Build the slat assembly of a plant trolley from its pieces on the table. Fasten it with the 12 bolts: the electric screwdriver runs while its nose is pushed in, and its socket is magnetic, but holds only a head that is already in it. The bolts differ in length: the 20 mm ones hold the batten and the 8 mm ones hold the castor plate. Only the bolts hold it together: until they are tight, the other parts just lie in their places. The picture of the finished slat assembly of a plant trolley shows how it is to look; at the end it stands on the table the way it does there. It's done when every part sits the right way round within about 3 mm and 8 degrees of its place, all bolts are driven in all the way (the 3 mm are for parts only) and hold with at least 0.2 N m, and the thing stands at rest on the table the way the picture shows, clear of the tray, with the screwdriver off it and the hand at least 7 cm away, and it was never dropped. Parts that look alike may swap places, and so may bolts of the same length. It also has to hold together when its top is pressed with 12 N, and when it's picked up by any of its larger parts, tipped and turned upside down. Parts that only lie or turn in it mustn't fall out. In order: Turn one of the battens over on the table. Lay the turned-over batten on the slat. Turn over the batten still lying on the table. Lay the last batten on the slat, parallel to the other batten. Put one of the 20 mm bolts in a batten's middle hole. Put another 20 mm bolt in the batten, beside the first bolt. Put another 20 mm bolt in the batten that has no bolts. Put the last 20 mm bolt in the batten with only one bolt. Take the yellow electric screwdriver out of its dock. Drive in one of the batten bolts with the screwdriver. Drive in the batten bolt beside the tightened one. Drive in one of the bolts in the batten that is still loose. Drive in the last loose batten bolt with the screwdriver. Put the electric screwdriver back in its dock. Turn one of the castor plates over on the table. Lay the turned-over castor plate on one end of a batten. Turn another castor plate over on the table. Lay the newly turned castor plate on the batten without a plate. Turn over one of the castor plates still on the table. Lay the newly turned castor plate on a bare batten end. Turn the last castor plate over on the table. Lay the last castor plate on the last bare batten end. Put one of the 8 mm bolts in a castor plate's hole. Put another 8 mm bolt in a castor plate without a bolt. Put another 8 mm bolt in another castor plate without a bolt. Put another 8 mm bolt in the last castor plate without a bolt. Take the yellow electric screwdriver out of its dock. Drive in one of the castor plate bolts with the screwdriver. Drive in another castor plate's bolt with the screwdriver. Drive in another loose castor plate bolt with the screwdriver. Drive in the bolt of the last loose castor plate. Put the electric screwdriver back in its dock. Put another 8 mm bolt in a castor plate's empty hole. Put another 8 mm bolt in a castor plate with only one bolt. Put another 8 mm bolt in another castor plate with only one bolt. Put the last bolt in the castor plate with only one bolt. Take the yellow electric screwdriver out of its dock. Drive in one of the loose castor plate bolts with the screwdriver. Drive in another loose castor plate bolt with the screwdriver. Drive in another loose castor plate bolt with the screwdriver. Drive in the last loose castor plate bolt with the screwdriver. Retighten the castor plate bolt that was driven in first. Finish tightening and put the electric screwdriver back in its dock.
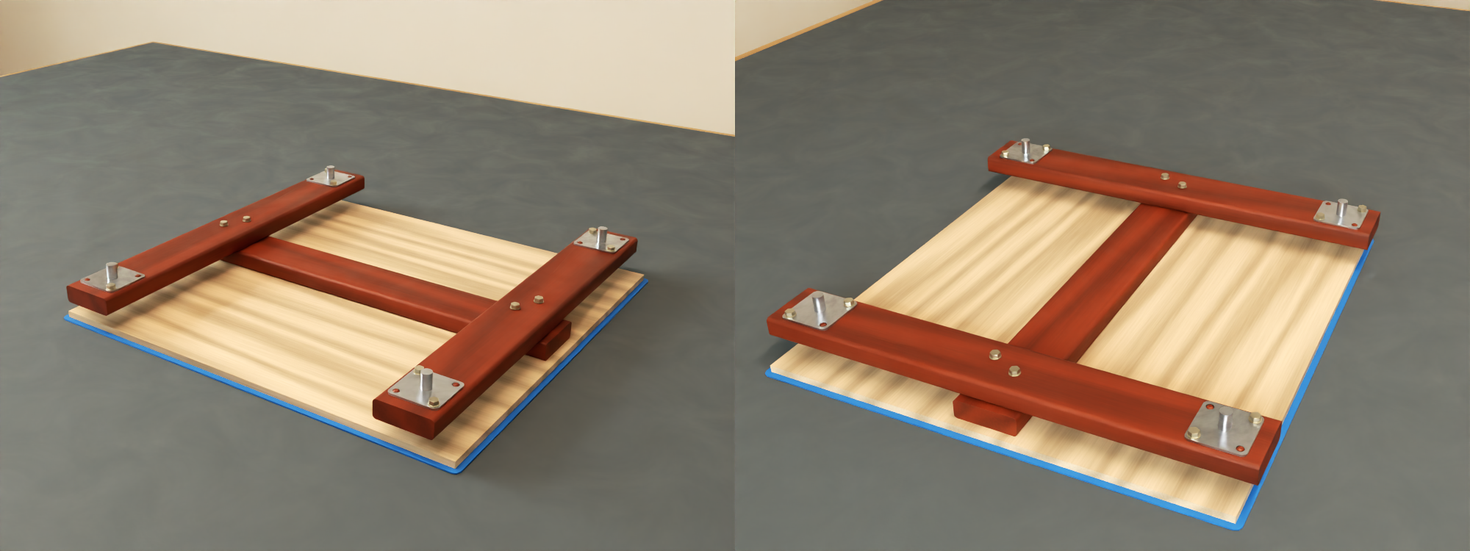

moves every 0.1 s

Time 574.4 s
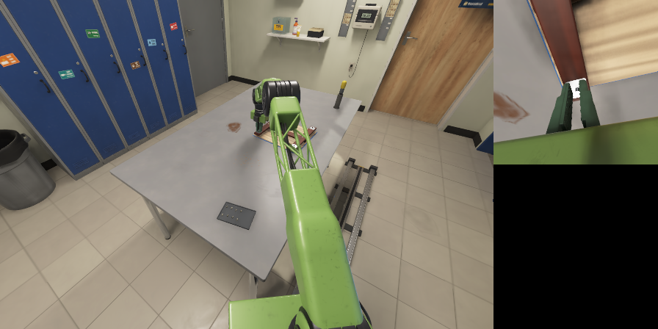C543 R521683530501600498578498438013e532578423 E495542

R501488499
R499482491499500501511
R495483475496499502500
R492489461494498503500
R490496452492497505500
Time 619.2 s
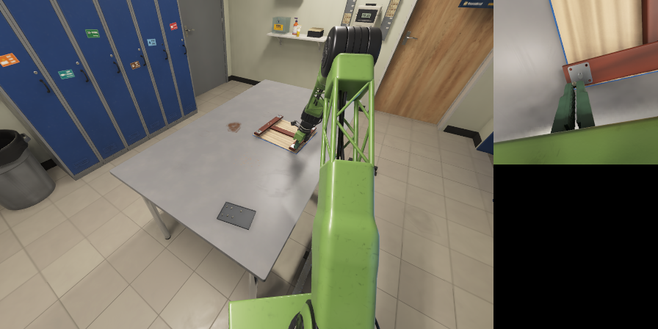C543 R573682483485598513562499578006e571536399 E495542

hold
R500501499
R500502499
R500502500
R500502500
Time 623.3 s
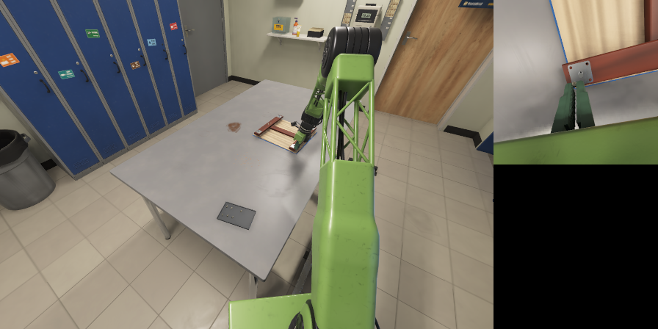C543 R574683483485598513562499578006e571536399 E495542

R500502500
R500502500
R500502500
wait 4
R500501500
R500499500
R500498500
hold
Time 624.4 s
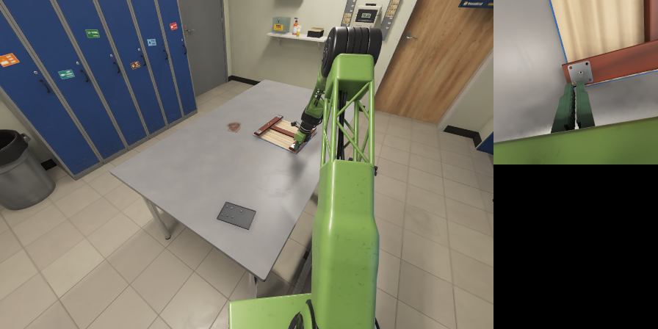C543 R574683483485598513562499578006e571536399 E495542

R500500500
R500502500
R500503500
R499503500
R499503500
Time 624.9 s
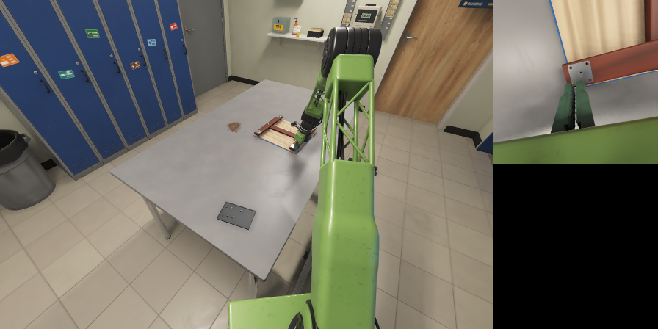C543 R573683483485598513562499578005e571537400 E495542

hold
hold
hold
hold
hold
R500501501
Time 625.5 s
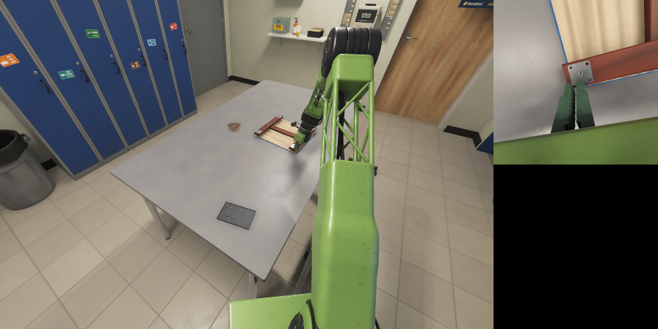C543 R574683483485598513562499578005e571536400 E495542

R500499501
hold
hold
hold
hold
R500502500
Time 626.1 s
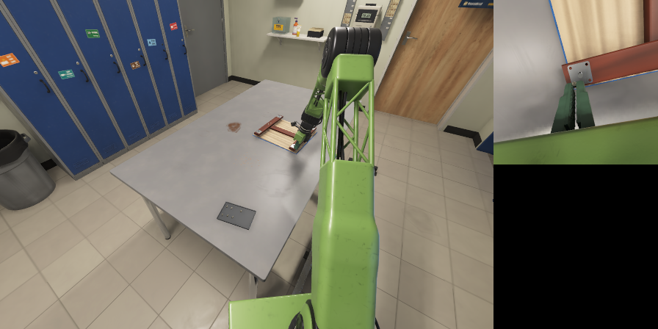C543 R574683483485598513562499578006e571536399 E495542

R500503500
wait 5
R500501500
R500499500
R500498500
hold
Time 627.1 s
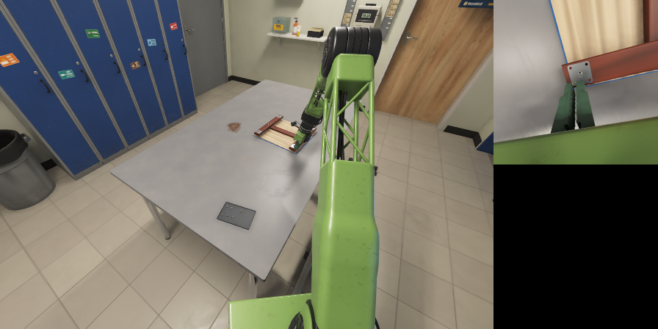C543 R574683483485598513562499578006e571536399 E495542

R501500500
R501501500
R500502500
R499503500
R500503500
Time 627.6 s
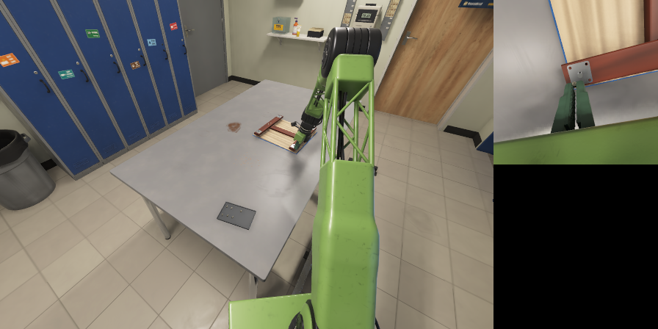C543 R574683483485598513562499578005e571537400 E495542

hold
hold
hold
hold
hold
hold
R500501501
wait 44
R500501501500500500514
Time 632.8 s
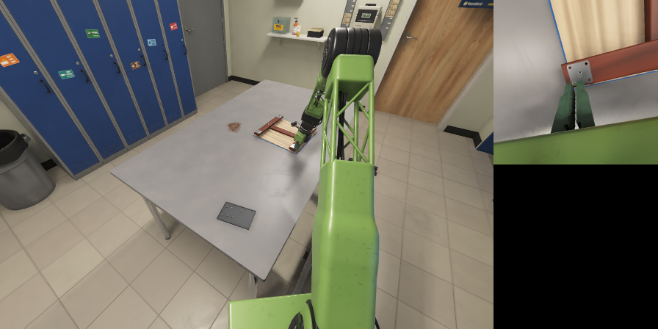C543 R574683483485598513562499578005e571537400 E495542

R500501501500500500505
hold
hold
R499499500
R499496500
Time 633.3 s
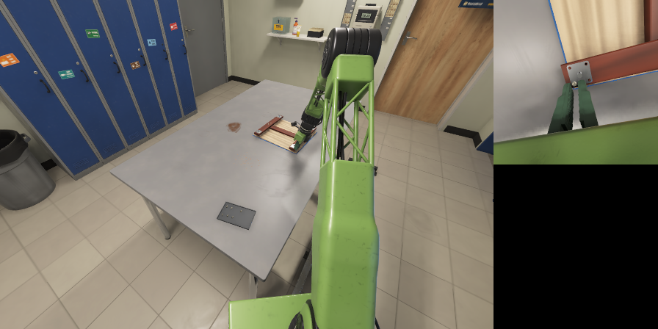C543 R574683483485598513562499578011e571537400 E495542

R499491498500501500500
R497485496499501500500
R492482489496502499505
R483485478492506497500
R474488468489508496500
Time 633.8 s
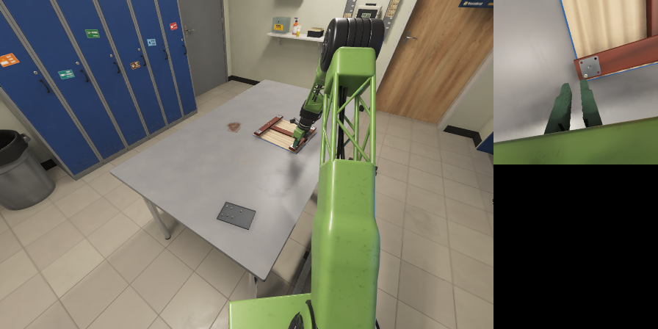C543 R571677479487599509565502576017e567530395 E495542

R470490463488509496500
R468491461487510496500
R468493461487510496500
R467496462487510496504
R466496460486510496500
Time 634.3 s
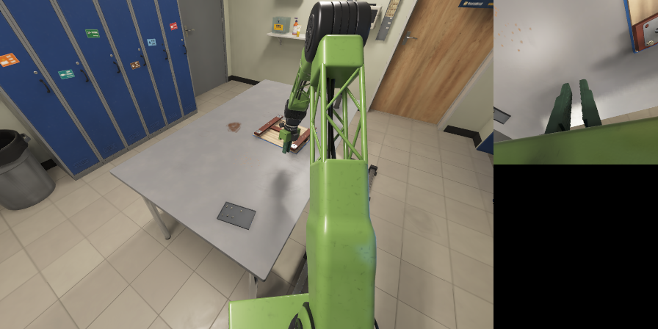C543 R552671457495599486579512559017e553523390 E495542

R466496459486510496504
R466497459486510496500
R465498459486510496500
R464500460486510496503
R465501460486510496505
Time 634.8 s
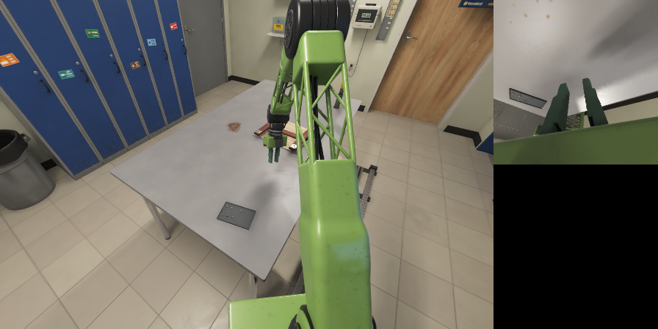C543 R533670434498593462590518539024e540521388 E495542

R466502461486510496500
R466502462486510497500
R465502461487510497500
R465503461487510496503
R465504462486510496500
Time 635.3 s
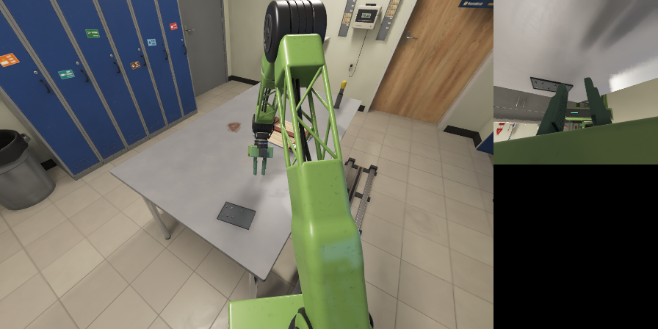C543 R514671413496581442597517517029e528523389 E495542

R464505463486510497500
R464506462486510497500
R464506463487510497500
R466509463487510496500
R467510463487510496500
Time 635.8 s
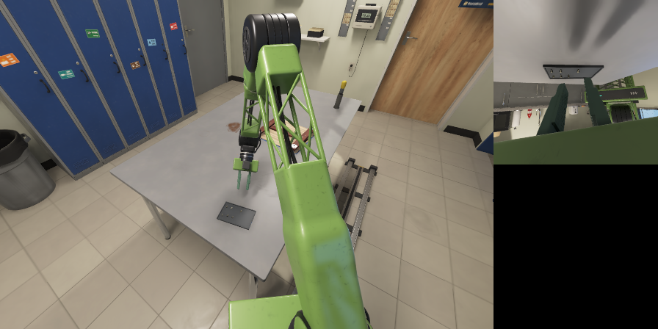C543 R494675393489565425599511495030e515530392 E495542

R466511464487510497500
R467511466487510497500
R469511468488509497500
R474511473490508498500
R480509480493506498500
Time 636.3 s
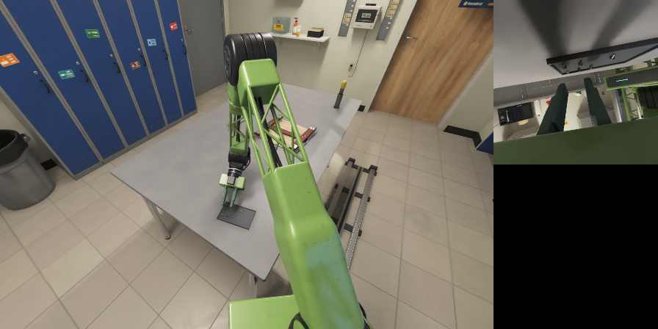C543 R478681375479548415597501477030e503540397 E495542

R487506488496504499500
R494502495498502500500
hold
R500500500
hold
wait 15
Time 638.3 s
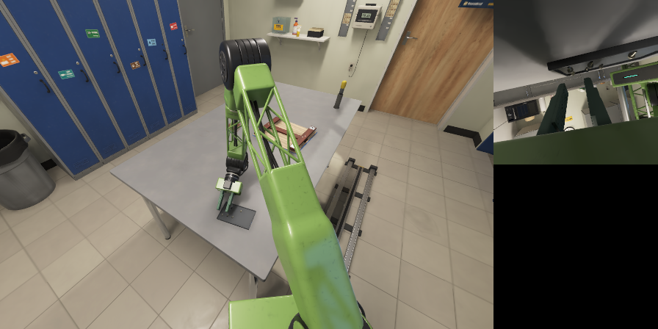C543 R474682372477545414596499474030e500543397 E495542

R499501499500501500489
R498503497500506500500
R498505496500511500484
R498505496500510500500
R498505496500507500497
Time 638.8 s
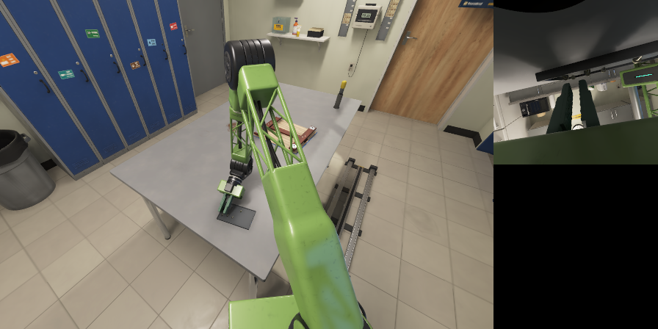C543 R473685370466545417592499461011e503543399 E495542

R499504497
R500503498
R500502499
R501503499
R501504499
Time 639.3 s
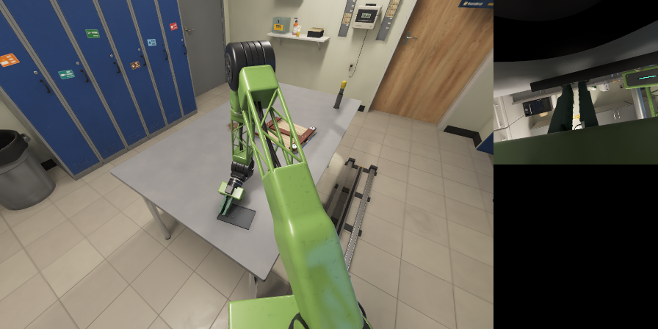C543 R474686369464545418591499460011e503544400 E495542

R500504499500500500503
hold
hold
R499503500500500499496
hold
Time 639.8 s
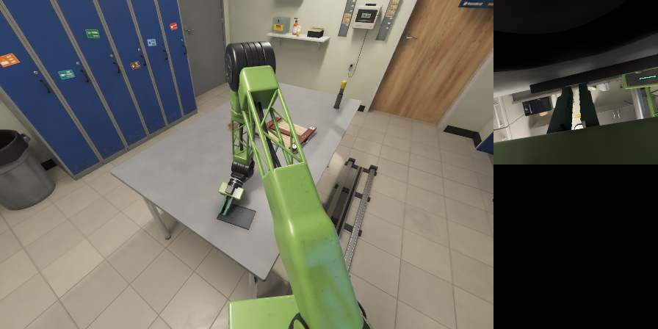C543 R474686369464544418591499459009e504545400 E495542

hold
hold
hold
hold
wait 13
R499501500500500500495
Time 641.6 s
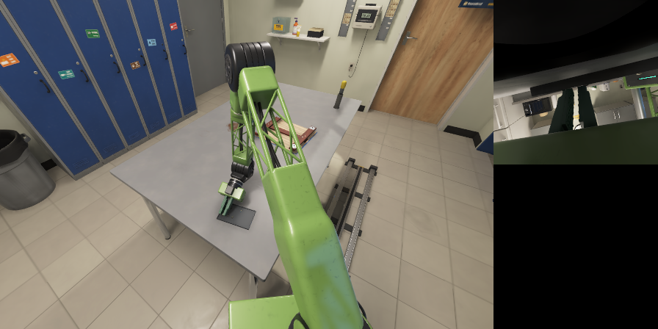C543 R474687369464544418591499460010e503545400 E495542

R499501500500500500495
hold
hold
R500501499
hold
R500498500
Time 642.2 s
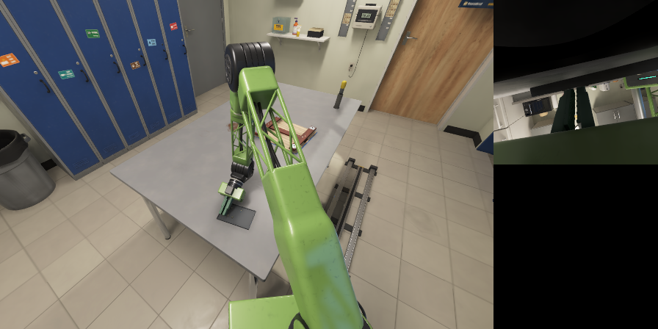C543 R473687369464544418591499460006e503545400 E495542

R500493500
R500489500
R500489500
R499492500
hold
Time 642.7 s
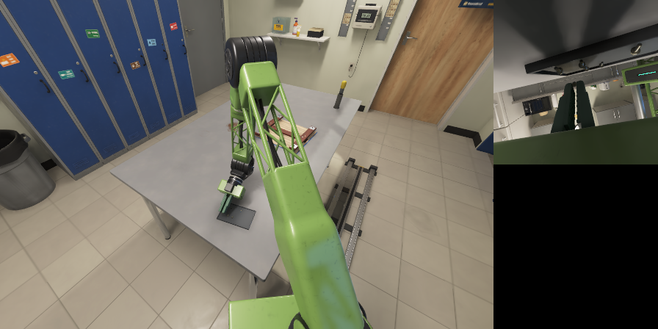C543 R473682369464545418591499459006e504541398 E495542

hold
hold
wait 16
R500501500
R501506500
R501511501
